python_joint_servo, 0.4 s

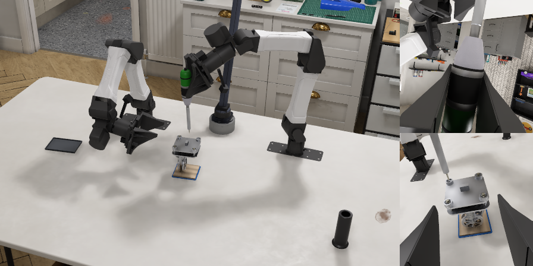R joints 0 20 113 71 14 64, 339 -123 166, -11 97 -22, 99 11 1, 75. L joints 57 -8 92 35 98 5, 301 -34 298, 59 -65 -47, 74 68 0, 36. Camera 1810 527 1150, -80 -27 -53, -33 94 2
right.servo_j([0.006, 0.350, 1.980, 1.237, 0.246, 1.125])
right.gripper.move(0.075)
left.servo_j([0.997, -0.143, 1.603, 0.610, 1.718, 0.082])
left.gripper.move(0.036)

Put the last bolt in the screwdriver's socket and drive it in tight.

left.servo_j([0.935, -0.212, 1.683, 0.635, 1.573, -0.001])
left.gripper.move(0.026)
